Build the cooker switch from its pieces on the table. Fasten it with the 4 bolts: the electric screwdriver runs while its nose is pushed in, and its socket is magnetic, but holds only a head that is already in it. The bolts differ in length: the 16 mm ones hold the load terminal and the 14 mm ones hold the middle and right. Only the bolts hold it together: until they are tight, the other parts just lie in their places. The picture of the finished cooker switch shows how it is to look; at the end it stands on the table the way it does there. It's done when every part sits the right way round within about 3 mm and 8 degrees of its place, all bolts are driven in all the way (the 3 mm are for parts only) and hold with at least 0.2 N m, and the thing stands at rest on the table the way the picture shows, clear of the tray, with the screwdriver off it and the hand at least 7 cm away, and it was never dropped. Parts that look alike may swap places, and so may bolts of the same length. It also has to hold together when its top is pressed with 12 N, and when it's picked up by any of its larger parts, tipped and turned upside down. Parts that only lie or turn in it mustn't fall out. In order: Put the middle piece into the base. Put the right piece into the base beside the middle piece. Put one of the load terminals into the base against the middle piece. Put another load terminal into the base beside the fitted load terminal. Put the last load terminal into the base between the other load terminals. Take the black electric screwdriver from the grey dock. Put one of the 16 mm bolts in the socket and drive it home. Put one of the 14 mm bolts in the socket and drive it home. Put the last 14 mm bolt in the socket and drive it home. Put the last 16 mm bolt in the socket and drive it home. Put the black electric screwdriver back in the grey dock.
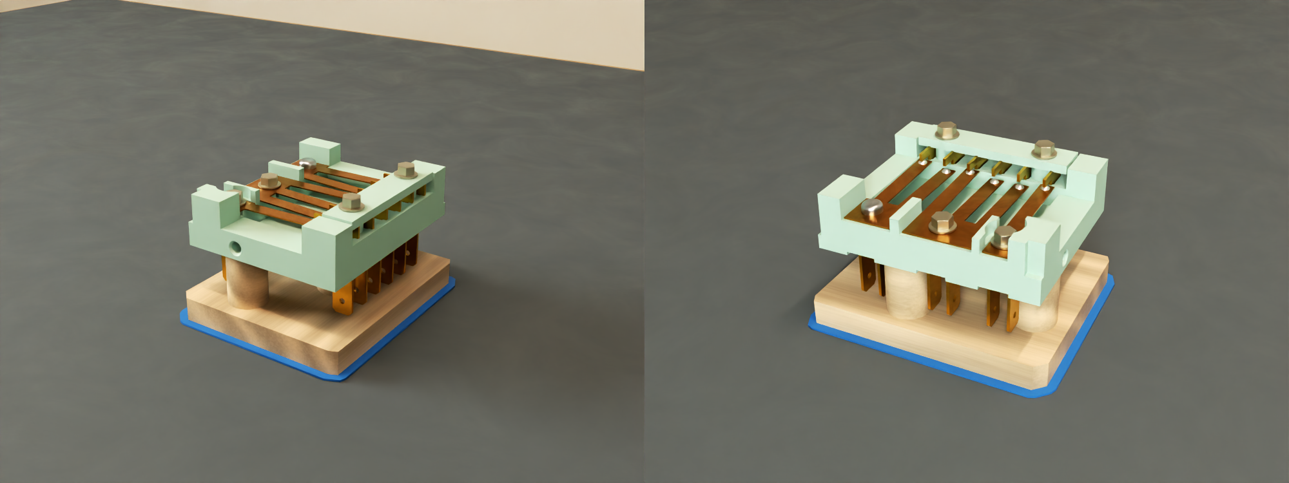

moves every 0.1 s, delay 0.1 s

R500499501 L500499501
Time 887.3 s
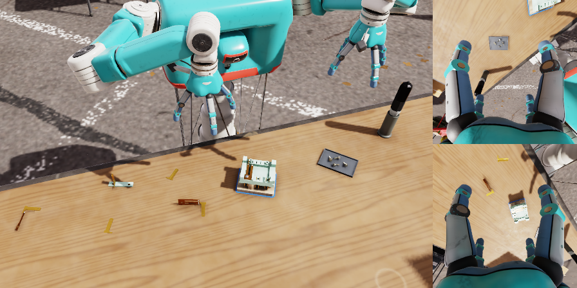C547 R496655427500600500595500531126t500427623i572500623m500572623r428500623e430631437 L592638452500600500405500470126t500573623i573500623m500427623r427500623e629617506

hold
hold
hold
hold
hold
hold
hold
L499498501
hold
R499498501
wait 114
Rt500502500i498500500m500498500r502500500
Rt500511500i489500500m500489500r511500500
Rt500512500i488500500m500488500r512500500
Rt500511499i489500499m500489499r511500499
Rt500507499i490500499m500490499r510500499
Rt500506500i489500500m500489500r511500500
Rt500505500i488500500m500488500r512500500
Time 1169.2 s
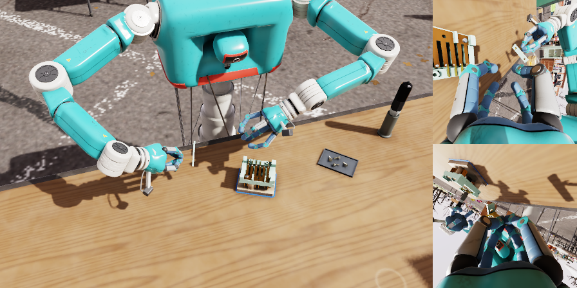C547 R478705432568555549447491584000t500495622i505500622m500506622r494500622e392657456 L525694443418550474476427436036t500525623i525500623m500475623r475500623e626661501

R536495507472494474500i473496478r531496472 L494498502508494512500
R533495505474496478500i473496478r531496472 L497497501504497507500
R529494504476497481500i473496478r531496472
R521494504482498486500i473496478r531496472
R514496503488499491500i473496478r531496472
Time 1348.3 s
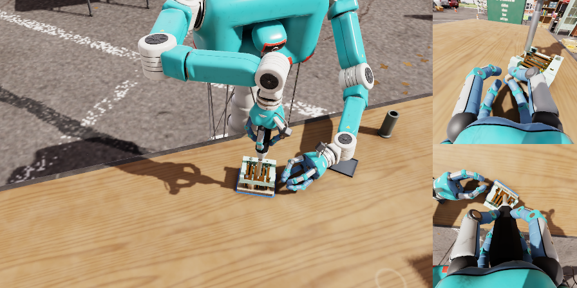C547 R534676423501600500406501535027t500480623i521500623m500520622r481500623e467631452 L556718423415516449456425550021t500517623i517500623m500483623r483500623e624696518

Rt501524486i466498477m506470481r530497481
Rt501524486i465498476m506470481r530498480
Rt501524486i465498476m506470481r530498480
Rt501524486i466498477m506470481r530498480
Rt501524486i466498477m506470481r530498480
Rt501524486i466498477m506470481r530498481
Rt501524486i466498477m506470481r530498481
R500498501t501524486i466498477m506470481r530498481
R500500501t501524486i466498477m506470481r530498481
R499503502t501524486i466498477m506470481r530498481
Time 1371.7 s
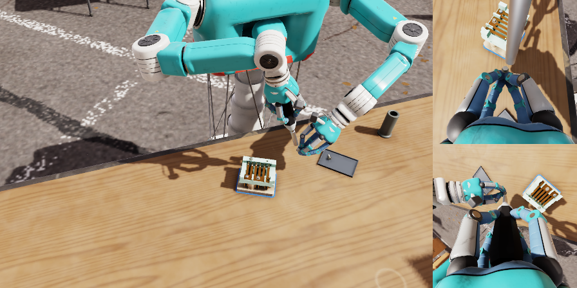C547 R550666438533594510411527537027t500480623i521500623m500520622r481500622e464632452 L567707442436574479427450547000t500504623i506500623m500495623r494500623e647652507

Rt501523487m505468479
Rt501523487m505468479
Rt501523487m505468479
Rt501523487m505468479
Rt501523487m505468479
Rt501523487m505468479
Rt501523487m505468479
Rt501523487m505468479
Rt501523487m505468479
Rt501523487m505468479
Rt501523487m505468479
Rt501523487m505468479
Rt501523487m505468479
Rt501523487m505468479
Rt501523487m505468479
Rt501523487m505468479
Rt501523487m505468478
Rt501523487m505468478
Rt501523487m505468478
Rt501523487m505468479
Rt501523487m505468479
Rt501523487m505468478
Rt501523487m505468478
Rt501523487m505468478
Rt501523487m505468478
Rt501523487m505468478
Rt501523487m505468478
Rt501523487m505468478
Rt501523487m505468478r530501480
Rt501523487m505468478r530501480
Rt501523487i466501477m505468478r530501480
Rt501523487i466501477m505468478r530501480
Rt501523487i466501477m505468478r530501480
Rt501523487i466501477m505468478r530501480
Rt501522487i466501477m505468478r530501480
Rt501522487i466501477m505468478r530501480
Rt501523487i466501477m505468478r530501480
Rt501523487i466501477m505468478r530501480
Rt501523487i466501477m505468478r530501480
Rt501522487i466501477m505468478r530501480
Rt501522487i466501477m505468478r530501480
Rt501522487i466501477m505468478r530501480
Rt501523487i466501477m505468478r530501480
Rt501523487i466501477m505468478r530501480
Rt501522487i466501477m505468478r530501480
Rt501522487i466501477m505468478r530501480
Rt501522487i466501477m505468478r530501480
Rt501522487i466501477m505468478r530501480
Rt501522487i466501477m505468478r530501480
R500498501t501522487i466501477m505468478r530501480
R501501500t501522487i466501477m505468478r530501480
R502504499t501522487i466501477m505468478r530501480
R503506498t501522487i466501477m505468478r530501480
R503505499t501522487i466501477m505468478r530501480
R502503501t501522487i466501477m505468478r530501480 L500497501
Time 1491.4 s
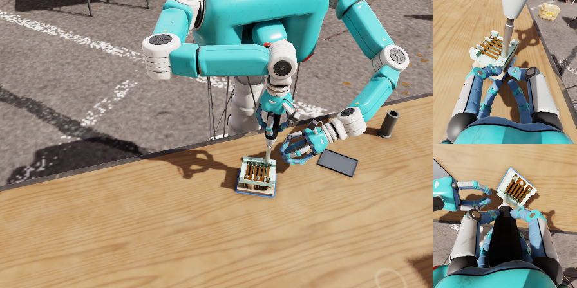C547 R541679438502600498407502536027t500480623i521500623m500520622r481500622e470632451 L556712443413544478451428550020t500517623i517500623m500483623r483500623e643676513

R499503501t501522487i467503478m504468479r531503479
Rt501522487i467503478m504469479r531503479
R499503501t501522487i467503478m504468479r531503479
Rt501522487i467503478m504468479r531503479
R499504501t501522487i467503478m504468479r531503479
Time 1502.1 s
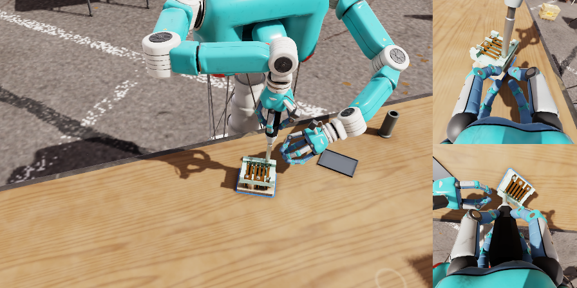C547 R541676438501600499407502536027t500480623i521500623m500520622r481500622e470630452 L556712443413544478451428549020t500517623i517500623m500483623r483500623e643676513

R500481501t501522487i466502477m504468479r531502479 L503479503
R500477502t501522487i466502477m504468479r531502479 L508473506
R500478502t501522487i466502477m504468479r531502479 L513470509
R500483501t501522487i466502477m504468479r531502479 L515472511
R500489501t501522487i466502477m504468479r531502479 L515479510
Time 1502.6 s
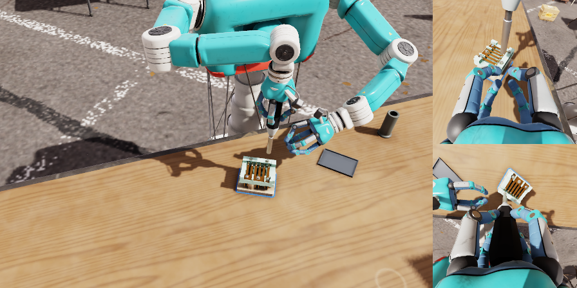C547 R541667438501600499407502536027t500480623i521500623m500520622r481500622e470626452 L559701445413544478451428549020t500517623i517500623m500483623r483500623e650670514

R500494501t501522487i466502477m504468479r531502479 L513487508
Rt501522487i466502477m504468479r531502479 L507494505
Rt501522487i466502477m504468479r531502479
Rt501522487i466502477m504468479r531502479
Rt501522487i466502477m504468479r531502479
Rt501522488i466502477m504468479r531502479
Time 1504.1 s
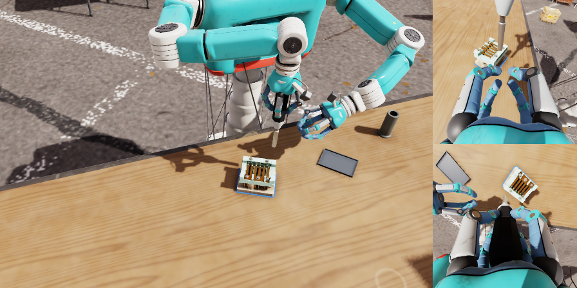C547 R547666444501600500404501529027t500480623i521500623m500520622r481500622e476625456 L569695456415544473448428546020t500517623i517500623m500483623r483500623e657666530

R525497507500495500500t501522487i466502477m504468479r531502479 L523499511500495500500 B445501563
R523497509500495500500t501522487i466502477m504468479r531502479 L521498512500495500500 B440502570
R521498508499495500500t501522487i466502477m504468479r531502479 L519498512500496500500 B437502580
R519497509499496500500t501522487i466502477m504468479r531502479 L517498513500496500500 B438502586
R515497509500497500500t501522488i466502477m504468479r531502479 L513499510500497500500 B441503587
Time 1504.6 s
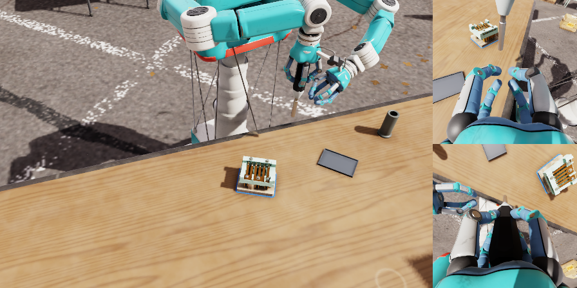C547 R565665480501600499400501503027t500480623i521500623m500520622r481500622e494625477 L584695496425544451438428531020t500517623i517500623m500483623r483500623e653665589

R508498504t501522488i466502477m504468479r531502479 L507499505 B447505583
R499497500500500499500t501522487i466502476m504468479r531502479 L499498500 B456506575
R492498494500502499500t501522487i466502476m504468479r531502479 L494499493500502500500 B467508566
R488498491500503500500t501522487i466502476m504468479r531502479 L490500489500503500500 B479509555
R484499487500504500500t501522488i466502477m504468479r531502479 L487499485500504500500e495498480 B492510542
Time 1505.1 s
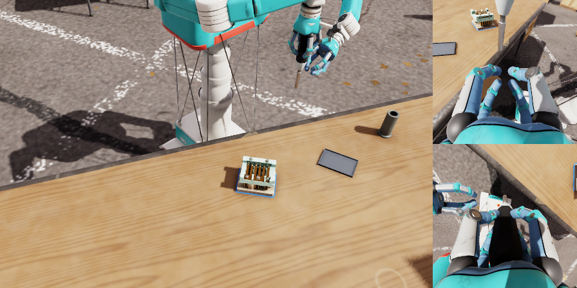C547 R571665513502600499401501483027t500480623i521500623m500520622r481500622e501625496 L586695533436544437433428518020t500517623i517500623m500483623r483500623e636665637

R483499488501505500500t501522488i466502477m504468479r531502479 L487499485501505500500 B506511536
R487498490501504500500t501522487i465502476m504468479r531502479 L490499487501504500500 B520512530
R491498492500503501500t501522487i465502476m504468479r531502479 L493500490500503500500 B534512524
R492498491500503501500t501523487i465502476m504468479r531502479 L494500490500503500500 B546512524
R496498495500501500500t501523487i466502476m504468479r531502479 L497499495500501500500 B555513532
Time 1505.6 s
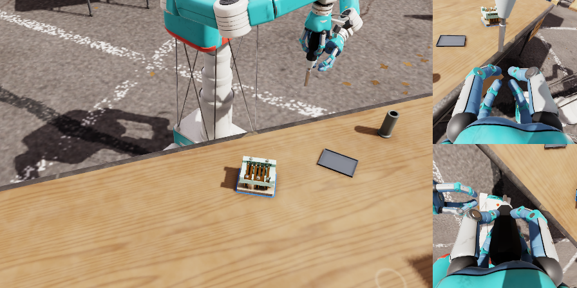C547 R583665515502600500403501474027t500480623i521500623m500520622r481500623e516625488 L596695536442545432431428512020t500517623i517500623m500483623r483500623e633665644

R504498502500499500500t501522487i466502476m504468479r531502479 L503499502500499500500 B561513539
R508498507500498500500t501522487i466502476m504468479r531502479 L506499508500498500500 B563515542
R506497507t501522487i466502476m504468479r531502479 L504498507 B561516538
R500497502t501523487i466502476m504468479r531502479 L500498503 B556517531
R494496498500501500500t501523488i466502477m504468479r531502479 L496497498500502500500 B547518521
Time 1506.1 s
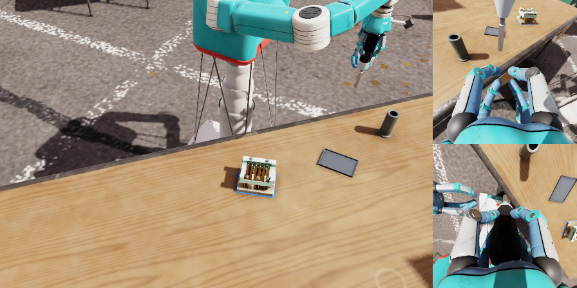C547 R629666515501600501412501453027t500480623i521500623m500520622r481500623e569625475 L636696539459545421431428496020t500517623i517500623m500483623r483500623e647665653

R490496494500503500500t501523488i466502477m504468479r531502479 L494497493500503500500 B536519510
R487496490499505499500t501523487i466502476m504468479r531502479 L491497488500504499500 B522520496
R485496486500506499500t501523487i465502476m504468479r531502479 L489497484500505499500
R484496485500505500500t501523487i466502476m504468479r531502479 L489497484500505500500
R489496490500503500500t501523487i466502477m504468479r531502479 L492498490500503500500
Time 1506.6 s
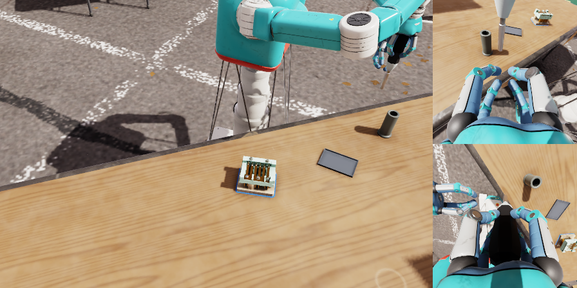C547 R645666512501600500412501452027t500480623i521500623m500520622r481500623e589625466 L652696536460545420431428495020t500517623i517500623m500483623r483500623e656666649

R502498504500499500500t501523487i466502477m504468479r531502479 L502500504500499500500
R507498509t501523487i466502476m504468479r531502479 L505499509
R503497505500499500500t501523487i465502476m504468479r531502479 L501498505
R499497502500499500500t501523487i466502476m504468479r531502479 L499498502500499500500
R500497502t501523487i466502477m504468479r531502479 L500499502
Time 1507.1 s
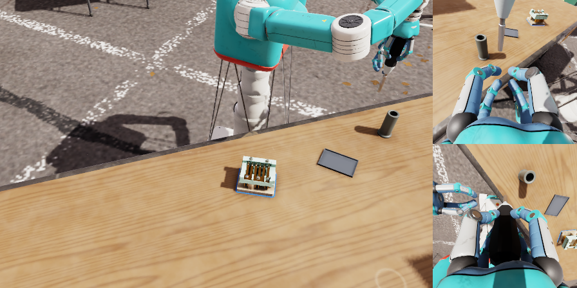C547 R643665509501600500411501454027t500480623i521500623m500520622r481500623e586625465 L651695533458545421431428496020t500517623i517500623m500483623r483500623e657666646

R501497502t501523487i466502477m504468479r531502479 L500499502
Rt501523487i466501476m504468479r531502479
Rt501523487i465501476m504468479r531502479 B500500500
Rt501523487i466501477m504468480r531502479 L499499500
R499498500t501523487i466501477m504468479r531502479
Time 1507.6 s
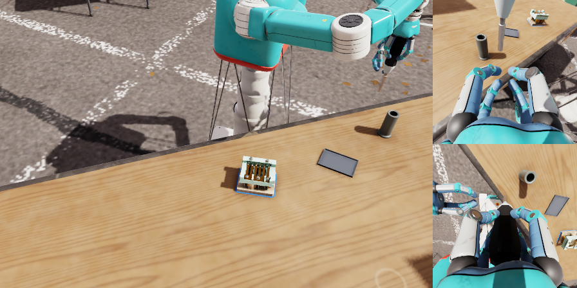C547 R643665510501600500411501454027t500480623i521500623m500520622r481500623e587625465 L651695534458545421431428496020t500517623i517500623m500483623r483500623e658666647

Rt501523487i466501477m504468480r531502479
Rt501523487i465501476m504468479r531501479 L499498501
R499497501t501523487i465501476m504468479r531501479
Rt501523487i466501477m504468480r531501479
R499497501t501523487i466501477m504468480r531501479
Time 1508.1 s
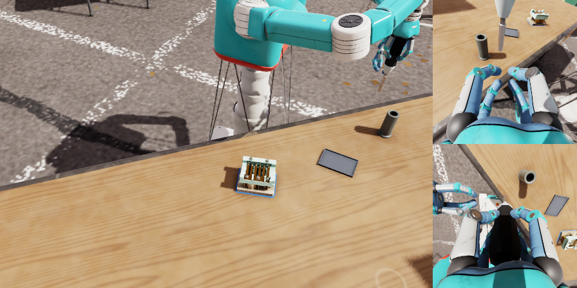C547 R643665510501600500411501454027t500480623i521500623m500520622r481500623e587625465 L651695534458545421431428496020t500517623i517500623m500483623r483500623e658666646

Rt501523487i466501477m504468480r531501479
Rt501523487i465501476m504468479r531501479
Rt501523487i465501476m504468479r531501479
Rt501523487i466501477m504468479r531501479
Rt501523487i466501477m504468479r531501479
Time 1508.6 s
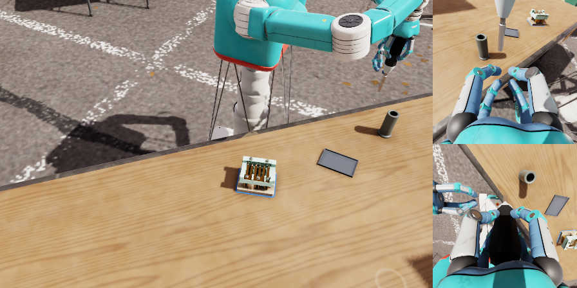C547 R643665510501600500411501453027t500480623i521500623m500520622r481500623e587625466 L651695534458545421431428496020t500517623i517500623m500483623r483500623e657666647

Rt501523487i466501477m504468479r531501479
Rt501523487i465501477m504468480r531501479
Rt501523487i465501477m504468480r531501479
Rt501523487i466501477m504468480r531501479
Rt501523487i465501476m504468479r531501479
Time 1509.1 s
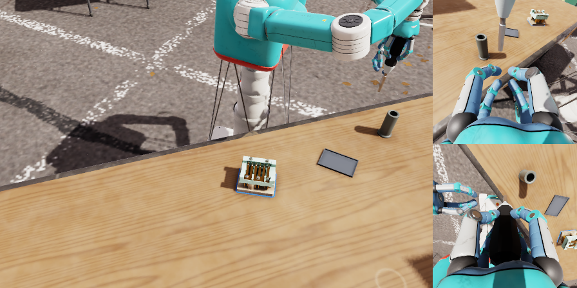C547 R643665510501600500411501453027t500480623i521500623m500520622r481500623e587625466 L651695534458545421431428496020t500517623i517500623m500483623r483500623e657666647

Rt501523487i465501476m504468479r531501479
Rt501523487i465501476m504468479r531501479
Rt501523486i466501476m504468479r532501479
Rt501523486i466501476m504468479r532501479
Rt501523487i465501477m504468480r531501479
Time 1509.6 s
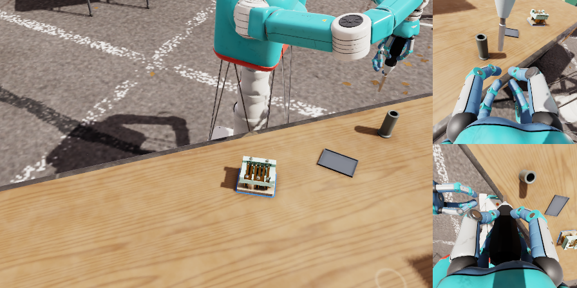C547 R643665510501600500412501453027t500480623i521500623m500520622r481500623e587625466 L651695534458545421431428496020t500517623i517500623m500483623r483500623e657666647

Rt501523487i465501476m504468479r532501479
Rt501523487i465501476m504468479r532501479
Rt501523487i466501477m504468479r532501479
Rt501523487i466501477m504468479r532501479
Rt501523487i465501477m504468479r532501479
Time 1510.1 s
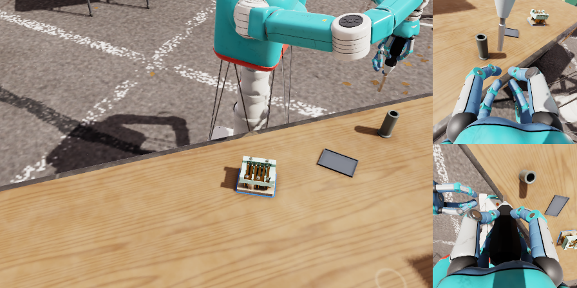C547 R643665510501600500412501453027t500480623i521500623m500520622r481500623e587625466 L651695534458545421431428496020t500517623i517500623m500483623r483500623e657666647

Rt501523487i465501476m504468479r532501479
Rt501523487i465501476m504468479r532501479
Rt501523487i466501477m504468479r532501479
Rt501523487i466501477m504468479r532501479
R499494500t501523487i465501477m504468479r532501479
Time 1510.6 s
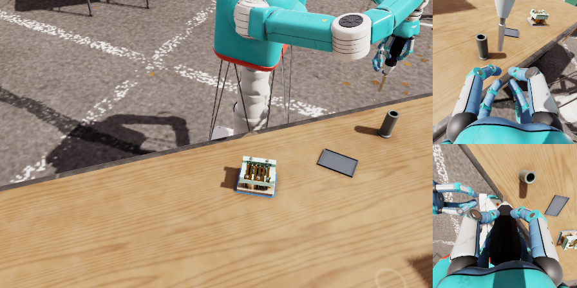C547 R643665510501600500412501453027t500480623i521500623m500520622r481500623e587625466 L651695534458545421431428496020t500517623i517500623m500483623r483500623e657666647

R499491499t501523487i465501476m504468479r532501479
R500489495500498500500t501523487i465501476m504468479r532501478
R502489490500496500500t501523487i466501477m504468479r532501479
R506492480500493500500t501523487i466501477m504468479r532501479
R509496471500490500500t501523487i466501477m504468479r532501479
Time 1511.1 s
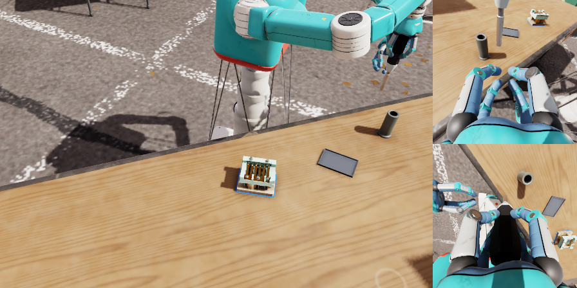C547 R644662508501600500413501451027t500480623i521500623m500520622r481500623e586623465 L651695534458545421431428496020t500517623i517500623m500483623r483500623e657666647

R510501466500488500500t501523487i465501476m504468479r532501478
R509505466499487500500t501523487i465501476m504468479r532501478
R507507472499489500500t501523487i466501477m504468479r532501479
R506508479500492499500t501523487i466501477m504468479r532501478
R503506489500496499500t501523487i466501477m504468479r532501478
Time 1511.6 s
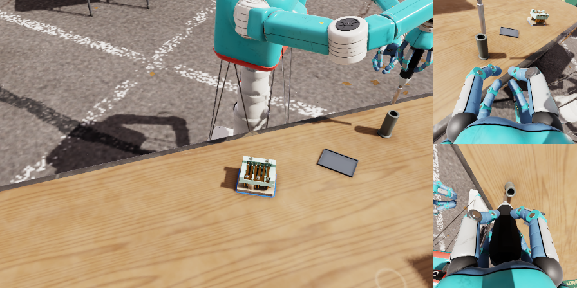C547 R649665491500600500425500434027t500480623i521500623m500520622r481500623e584626462 L651695534458545421431428496020t500517623i517500623m500483623r483500623e657666647

R500504496500498500500t501523487i465501476m504468479r532501478
Rt501523487i465501476m504468479r532501478
Rt501523487i466501477m504468479r532501479
Rt501523487i466501477m504468479r532501478
Rt501523487i466501477m504468479r532501478
